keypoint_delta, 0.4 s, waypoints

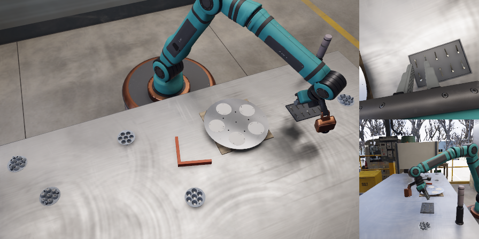R 514 981 883, -10 89 44, 97 0 23, 22. Base. Camera 1046, 0 78 63, 100 0 0

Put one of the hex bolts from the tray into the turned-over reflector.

R524534516492497501490497506 B500500500
